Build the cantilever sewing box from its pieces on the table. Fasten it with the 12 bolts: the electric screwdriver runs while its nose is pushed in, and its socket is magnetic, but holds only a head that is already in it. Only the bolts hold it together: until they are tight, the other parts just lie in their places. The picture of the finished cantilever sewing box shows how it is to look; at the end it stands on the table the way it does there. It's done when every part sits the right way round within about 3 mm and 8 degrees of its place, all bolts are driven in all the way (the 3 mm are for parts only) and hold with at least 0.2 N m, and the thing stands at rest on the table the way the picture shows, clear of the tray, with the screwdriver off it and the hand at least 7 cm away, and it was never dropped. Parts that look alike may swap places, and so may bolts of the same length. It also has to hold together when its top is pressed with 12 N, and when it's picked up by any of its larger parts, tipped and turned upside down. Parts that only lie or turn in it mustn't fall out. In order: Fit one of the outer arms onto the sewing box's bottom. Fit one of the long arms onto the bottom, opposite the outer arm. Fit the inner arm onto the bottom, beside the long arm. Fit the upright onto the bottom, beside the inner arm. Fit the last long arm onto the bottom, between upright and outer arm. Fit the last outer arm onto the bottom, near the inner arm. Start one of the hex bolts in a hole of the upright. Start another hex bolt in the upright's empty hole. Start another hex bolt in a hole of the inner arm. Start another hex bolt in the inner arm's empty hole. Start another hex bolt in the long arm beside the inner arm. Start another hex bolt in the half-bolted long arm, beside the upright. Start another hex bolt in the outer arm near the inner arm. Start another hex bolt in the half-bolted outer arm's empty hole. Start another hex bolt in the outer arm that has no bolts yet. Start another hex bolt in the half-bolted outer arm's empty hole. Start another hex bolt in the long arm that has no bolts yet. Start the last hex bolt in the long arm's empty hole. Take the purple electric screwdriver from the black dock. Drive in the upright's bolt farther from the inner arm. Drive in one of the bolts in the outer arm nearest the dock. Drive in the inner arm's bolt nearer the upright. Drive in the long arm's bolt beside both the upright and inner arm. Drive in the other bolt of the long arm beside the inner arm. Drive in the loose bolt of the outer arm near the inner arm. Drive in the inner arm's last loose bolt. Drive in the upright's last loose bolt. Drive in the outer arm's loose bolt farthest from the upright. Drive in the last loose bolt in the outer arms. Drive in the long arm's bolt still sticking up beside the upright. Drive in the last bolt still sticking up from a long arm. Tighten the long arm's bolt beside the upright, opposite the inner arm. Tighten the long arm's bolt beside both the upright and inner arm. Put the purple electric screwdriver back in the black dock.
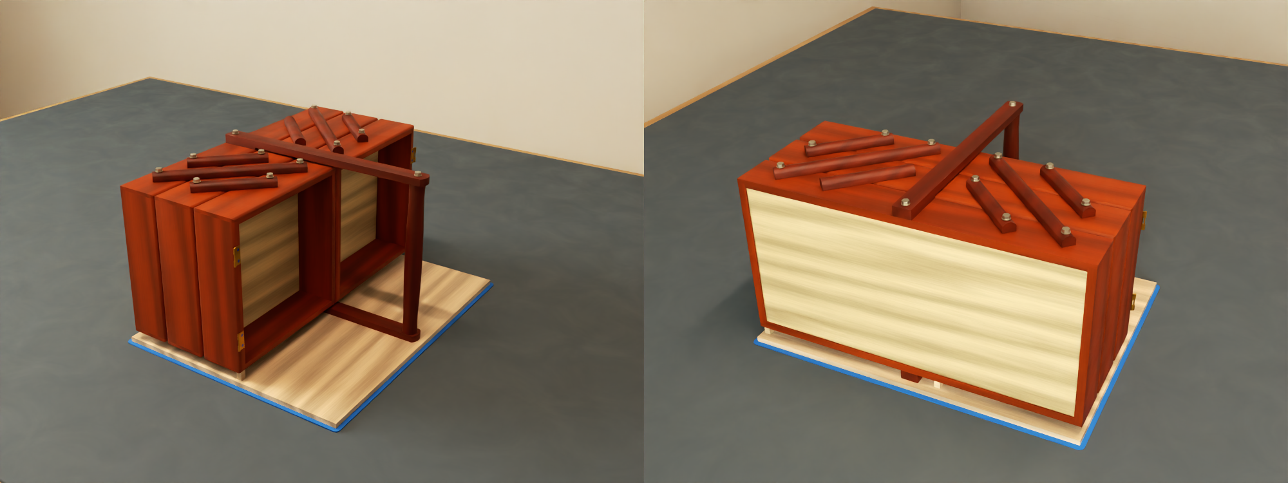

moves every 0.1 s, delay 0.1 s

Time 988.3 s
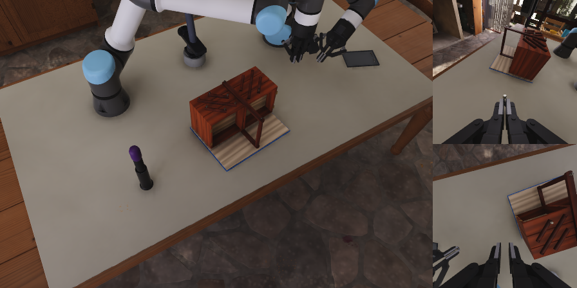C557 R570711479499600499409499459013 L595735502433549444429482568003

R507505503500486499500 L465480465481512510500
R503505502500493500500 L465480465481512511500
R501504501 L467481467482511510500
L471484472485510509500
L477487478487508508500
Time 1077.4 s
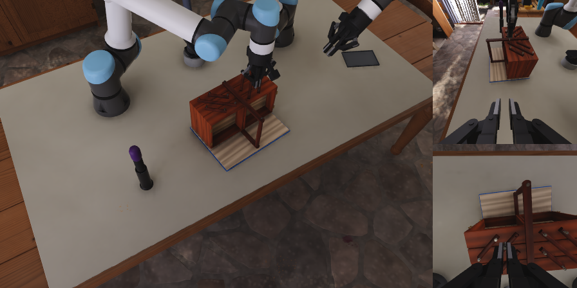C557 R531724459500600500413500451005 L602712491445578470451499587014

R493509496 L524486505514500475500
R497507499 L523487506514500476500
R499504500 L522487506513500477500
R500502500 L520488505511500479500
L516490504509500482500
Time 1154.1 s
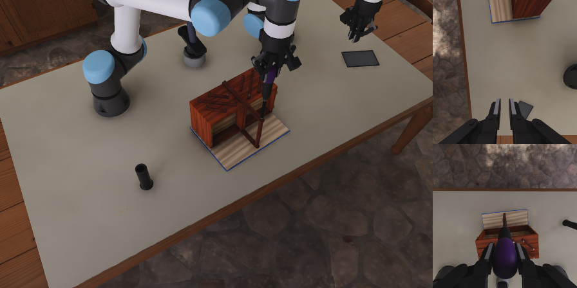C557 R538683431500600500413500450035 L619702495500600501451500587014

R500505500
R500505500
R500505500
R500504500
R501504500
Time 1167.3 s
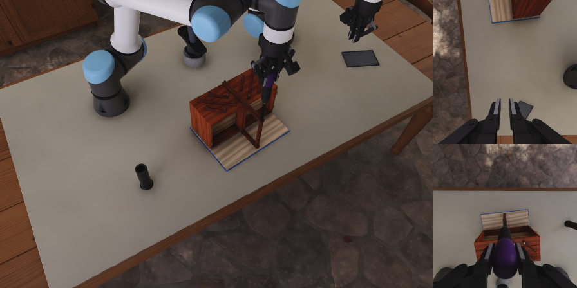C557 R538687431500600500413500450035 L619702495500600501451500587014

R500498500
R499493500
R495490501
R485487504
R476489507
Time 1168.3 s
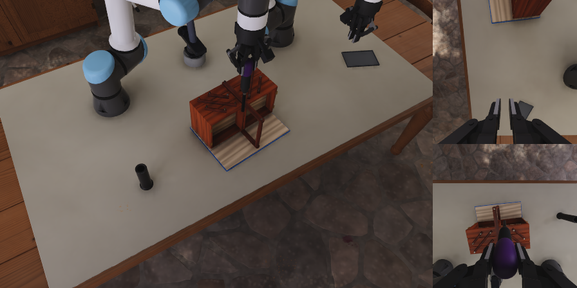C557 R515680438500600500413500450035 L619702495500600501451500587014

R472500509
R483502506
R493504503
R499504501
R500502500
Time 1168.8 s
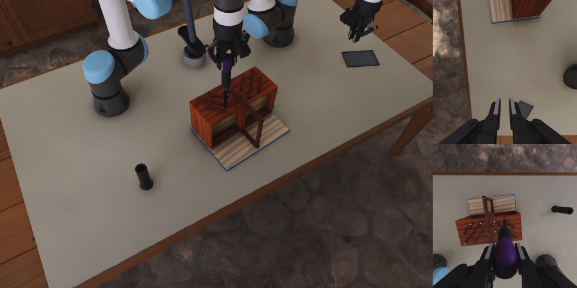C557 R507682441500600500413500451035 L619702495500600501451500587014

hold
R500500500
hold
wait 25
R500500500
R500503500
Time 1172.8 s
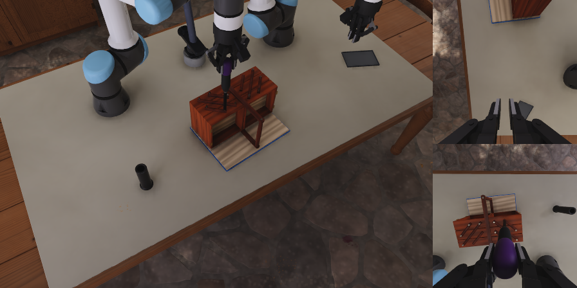C557 R507685441500600500413500450035 L619702495500600501451500587014

hold
hold
hold
R500504500
hold
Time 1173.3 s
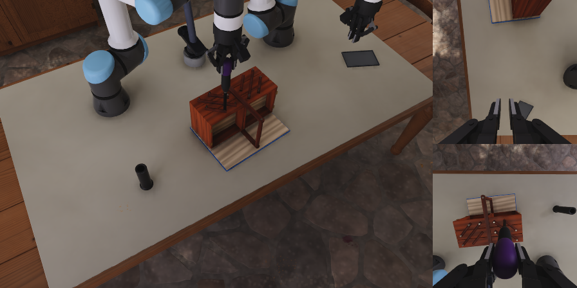C557 R507685441500600500413500450035 L619702495500600501451500587014

hold
R500504500
hold
hold
hold
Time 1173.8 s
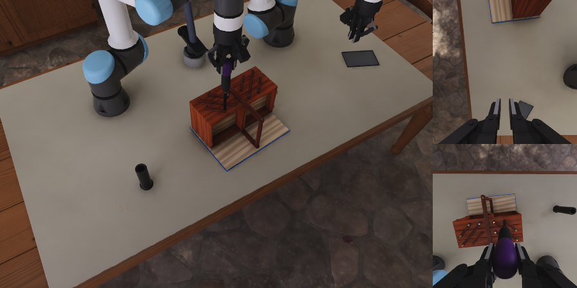C557 R507686441500600500413500450035 L619702495500600501451500587014

R500504500
hold
hold
R500504500
hold
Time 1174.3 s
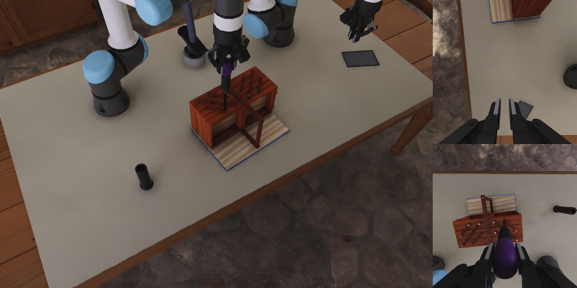C557 R507686441500600500413500450035 L619702495500600501451500587014

hold
R500504500
hold
hold
R500504500
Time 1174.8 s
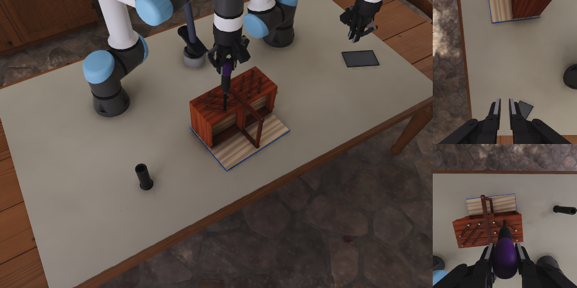C557 R507686441500600500413500450035 L619702495500600501451500587014

hold
hold
R500504500
hold
R500505500
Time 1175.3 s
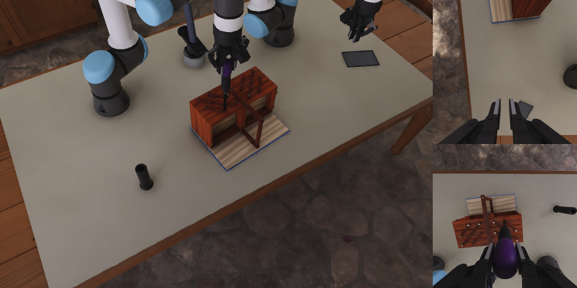C557 R507686441500600500413500450035 L619702495500600501451500587014

hold
hold
hold
hold
hold
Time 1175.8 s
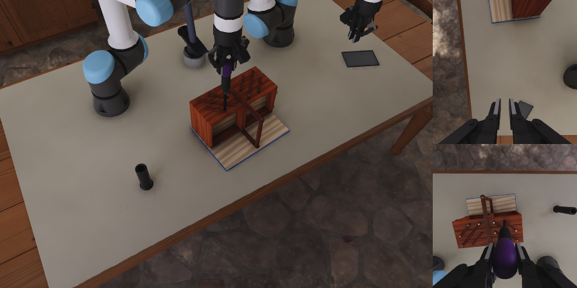C557 R507687441500600500413500450035 L619702495500600501451500587014

hold
R500504500
R500505500
hold
hold
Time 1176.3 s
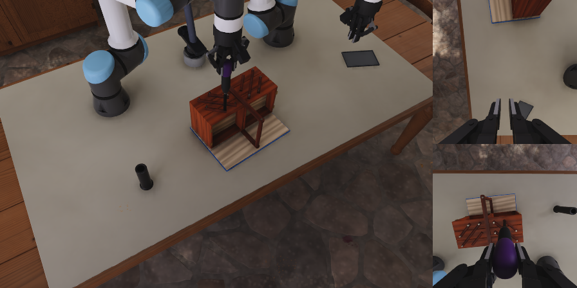C557 R507687441500600500413500450035 L619702495500600501451500587014

hold
hold
hold
hold
hold
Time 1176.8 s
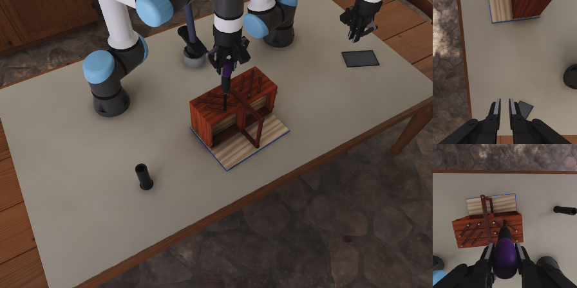C557 R507687441500600500413500450035 L619702495500600501451500587014

R500505499
hold
R500504500
hold
hold
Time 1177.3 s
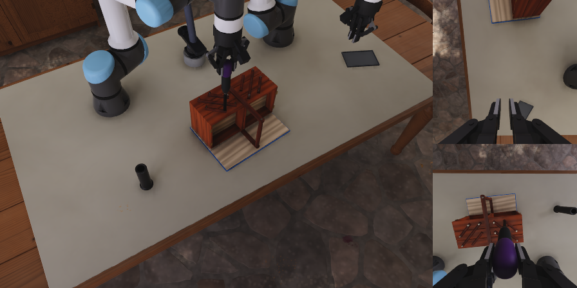C557 R507687441500600500413500450035 L619702495500600501451500587014

hold
hold
hold
hold
hold
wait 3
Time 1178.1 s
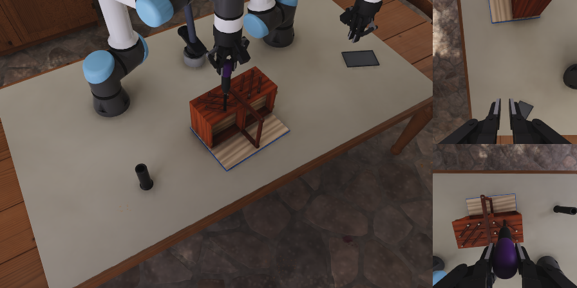C557 R507687441500600500413500450035 L619702495500600501451500587014

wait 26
R500503500
R500501500
R499497500
R499492500
R500489505
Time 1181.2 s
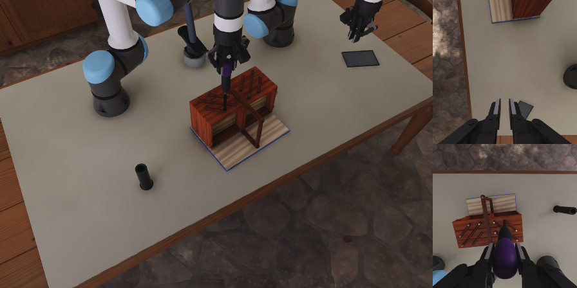C557 R507685441500600500413500450035 L619702495500600501451500587014

R502486512
R504489521
R505492529
R505495531
R504499525
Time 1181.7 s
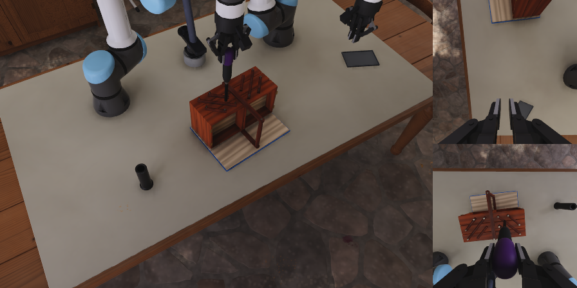C557 R508681451500600499413499450035 L619702495500600501451500587014

R502502516
R501504507
R501504501
R500503499
R500501500
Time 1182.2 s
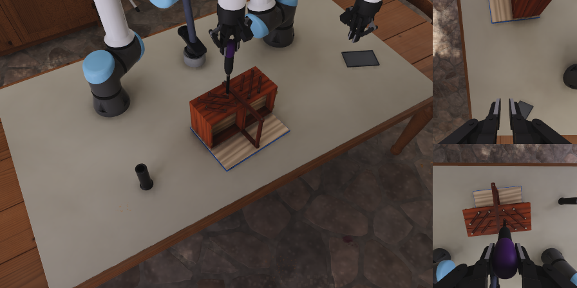C557 R509683457499600500413499450035 L619702495500600501451500587014

hold
hold
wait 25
R500500500
R500502500
R500504500
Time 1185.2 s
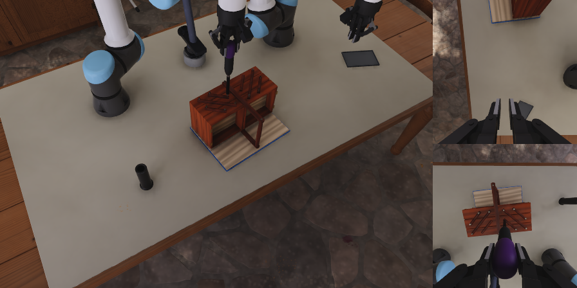C557 R509683457500600500413500450035 L619702495500600501451500587014

R500505500
R500504500
R500505500
hold
hold
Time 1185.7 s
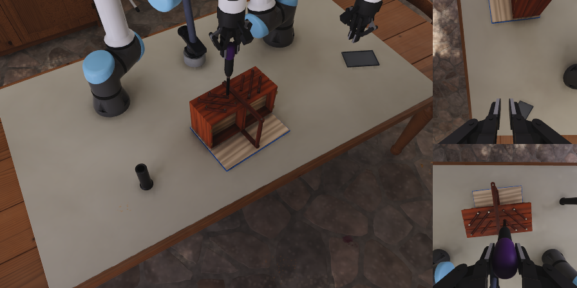C557 R509685457500600500413499450035 L619702495500600501451500587014

R500504500
hold
R500503500
R500504500
hold
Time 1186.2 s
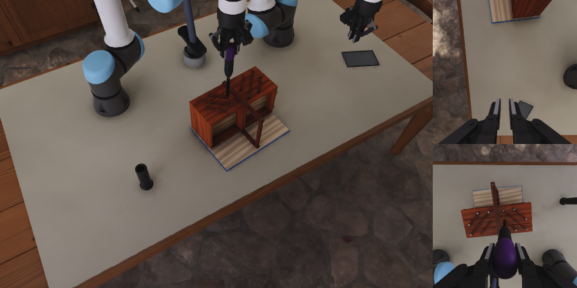C557 R509685457499600500413499450035 L619702495500600501451500587014

hold
R500504500
hold
hold
R500504500
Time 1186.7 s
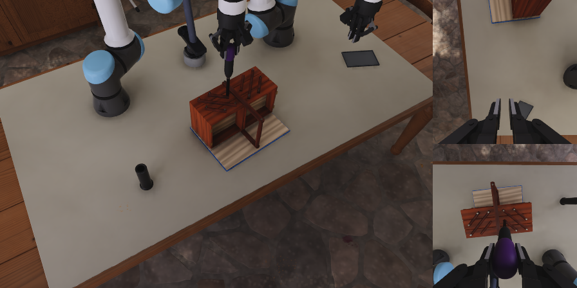C557 R509685457499600500413499450035 L619702495500600501451500587014

hold
hold
hold
R500504500
hold
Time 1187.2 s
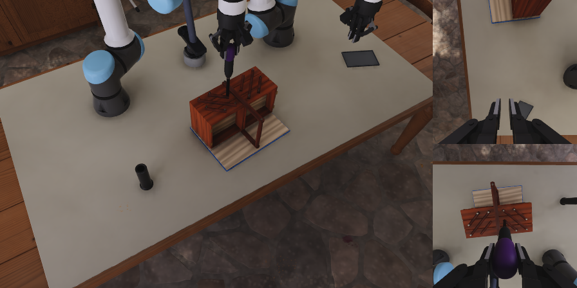C557 R509686457499600500413499450035 L619702495500600501451500587014

hold
hold
R500504500
hold
hold
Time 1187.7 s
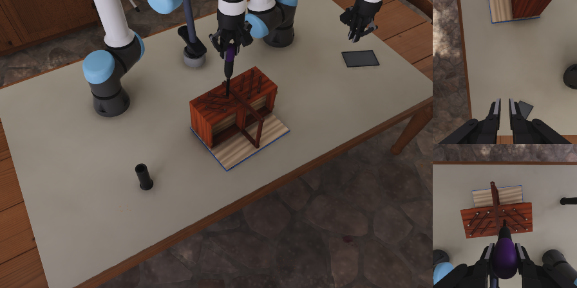C557 R509686457499600500413499450035 L619702495500600501451500587014

hold
R500504500
hold
hold
R500504500
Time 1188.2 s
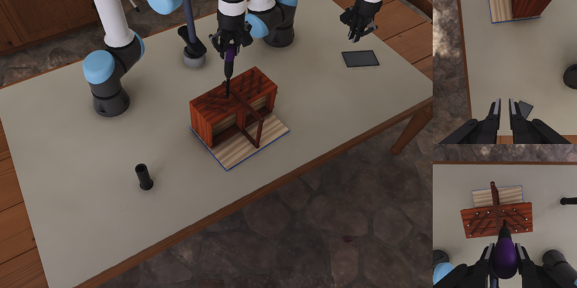C557 R509686457499600500413499450035 L619702495500600501451500587014

hold
hold
hold
R500504500
hold
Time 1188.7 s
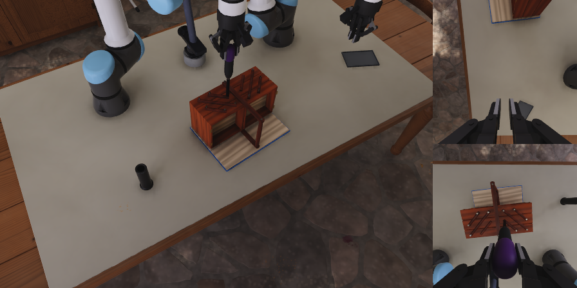C557 R509686457499600500413499450035 L619702495500600501451500587014

R500504500
hold
R500504500
hold
hold
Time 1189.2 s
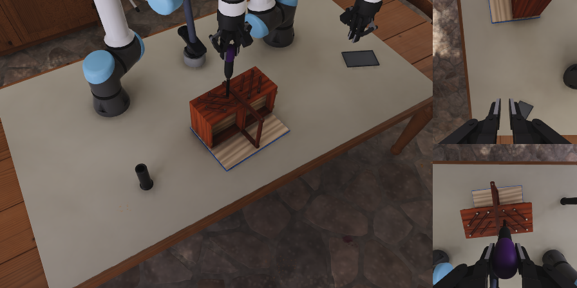C557 R509687457499600500413499450035 L619702495500600501451500587014

R500504500
hold
hold
R500504500
hold
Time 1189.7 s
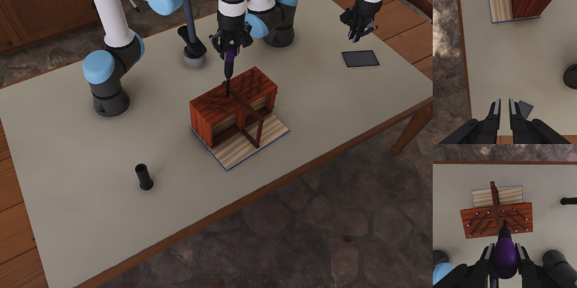C557 R509687457499600500413499450035 L619702495500600501451500587014

R500505500
hold
hold
hold
hold
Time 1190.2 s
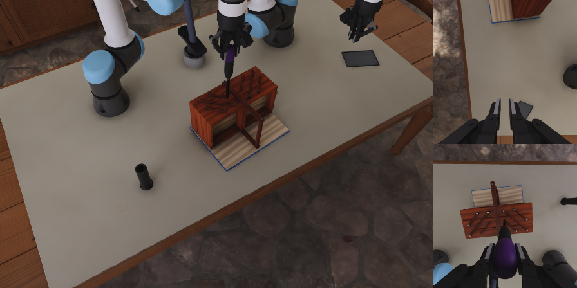C557 R509687457499600500413499450035 L619702495500600501451500587014

hold
hold
hold
hold
hold
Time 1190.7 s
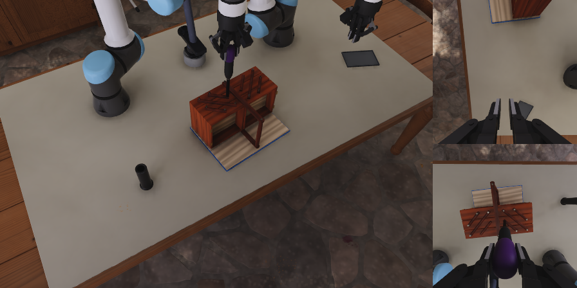C557 R509687457499600500413499450035 L619702495500600501451500587014

hold
hold
hold
hold
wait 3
R500503500
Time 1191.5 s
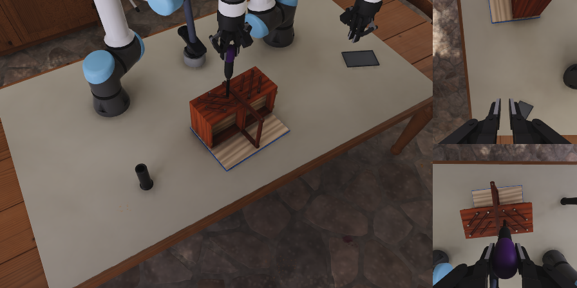C557 R509687457499600500413499450035 L619702495500600501451500587014

R499499500
R499498500
R500499500
hold
hold
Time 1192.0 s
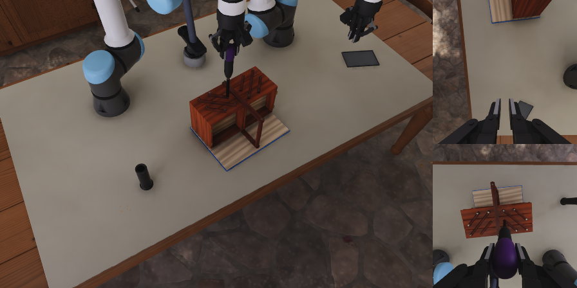C557 R509686457500600500413500450035 L619702495500600501451500587014

hold
hold
hold
hold
hold
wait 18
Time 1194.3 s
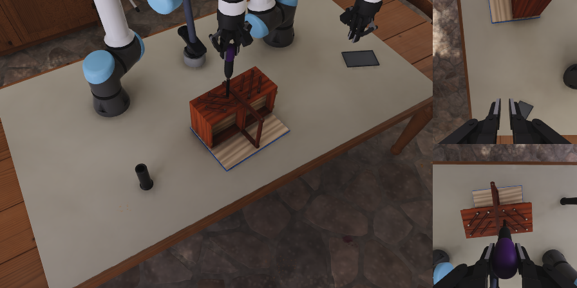C557 R509686457500600500413500450035 L619702495500600501451500587014

hold
hold
hold
hold
hold
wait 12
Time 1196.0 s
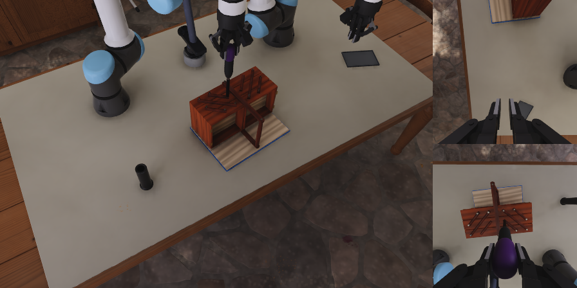C557 R509686457500600500413500450035 L619702495500600501451500587014

hold
hold
hold
hold
hold
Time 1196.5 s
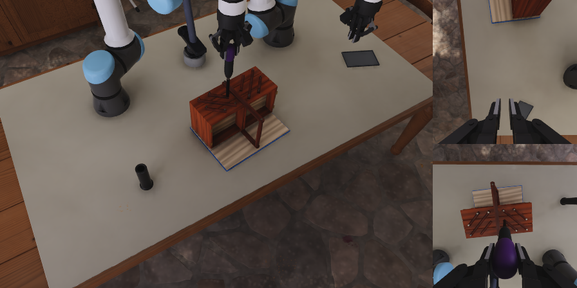C557 R509686457500600500413500450035 L619702495500600501451500587014

hold
hold
hold
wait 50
R500498500
R500495500
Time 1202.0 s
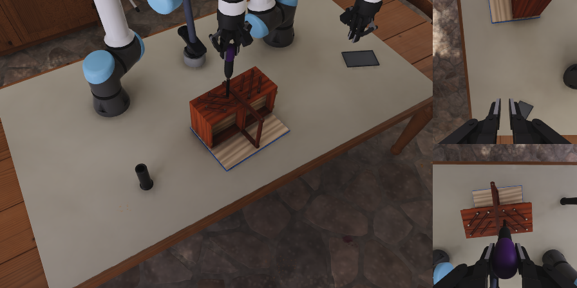C557 R509686457500600500413500450035 L619702495500600501451500587014

R500489500
R501485498
R506487491
R512491484
R514497480
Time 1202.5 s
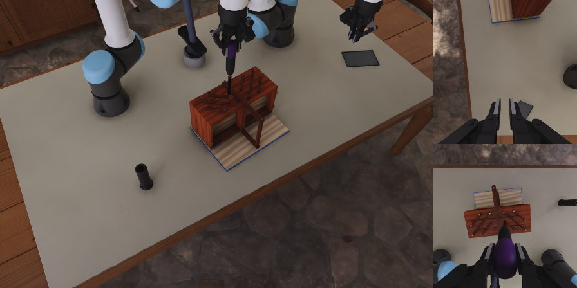C557 R512680453500600500413500450035 L619702495500600501451500587014

R513501481
R509504487
R504505494
R501504499
R500502500
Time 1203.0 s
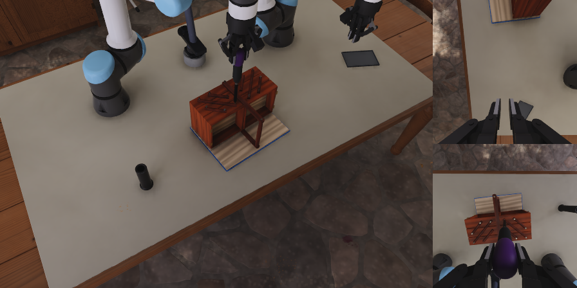C557 R516683448499600500413499450035 L619702495500600501451500587014

R500500500
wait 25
R500500500
R500501500
R500501500
R500501500
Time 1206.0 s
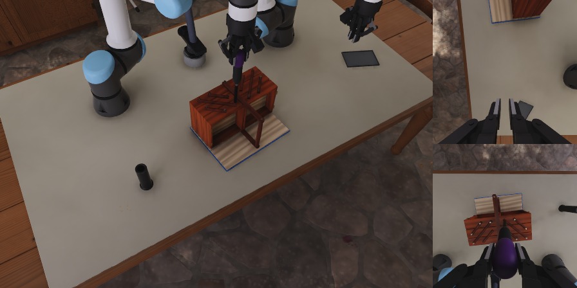C557 R516683448500600500413500450035 L619702495500600501451500587014

hold
R500501500
R500501500
R500501500
R500501500
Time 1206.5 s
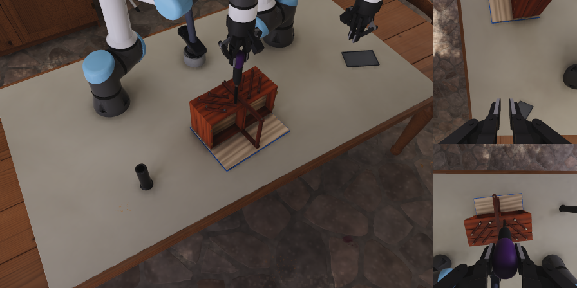C557 R516684448500600500413500450035 L619702495500600501451500587014

R500500500
R500501500
hold
hold
hold
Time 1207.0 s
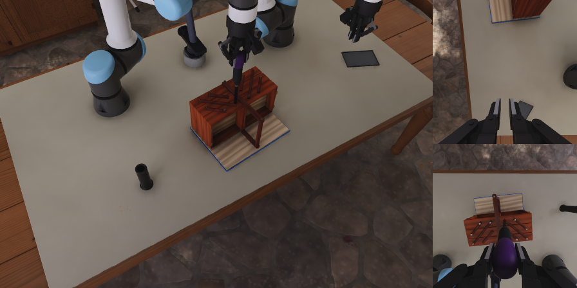C557 R516684448500600500413500450035 L619702495500600501451500587014

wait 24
R500503500
R500505500
hold
R500503500
hold
hold
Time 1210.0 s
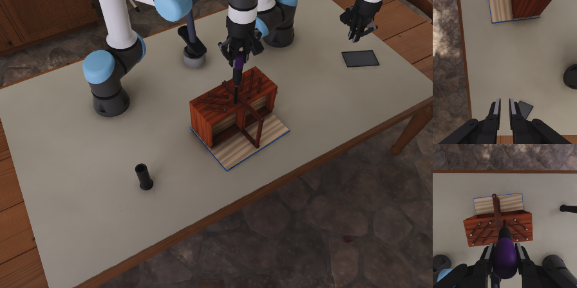C557 R516685448500600500413500450035 L619702495500600501451500587014

R500503500
hold
hold
hold
hold
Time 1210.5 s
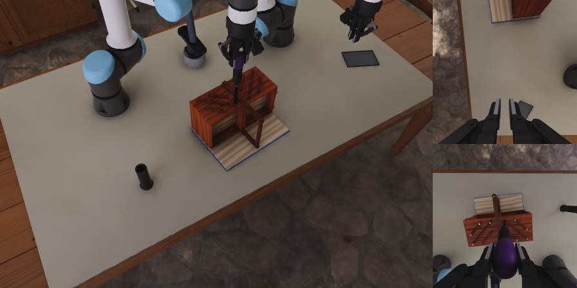C557 R516685448500600500413500450035 L619702495500600501451500587014

R500503500
hold
R500503499
hold
R500503500
